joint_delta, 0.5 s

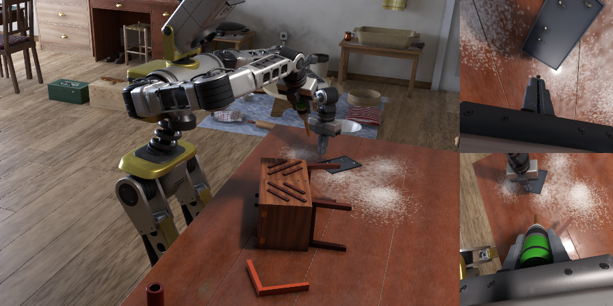R joints 108 15 -88 93 -65 62 -12, 403 116 335, 0 56 -83, 100 -1 -1, 37. L joints 75 77 -91 106 -98 76 108, 386 386 85, 0 -1 -100, 98 -20 0, 2. Torso joints 393. Base. Camera 987 -1352 885, -45 79 -41, 86 50 2

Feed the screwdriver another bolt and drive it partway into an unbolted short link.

R487493489506490467496463 L516501522537509540167498
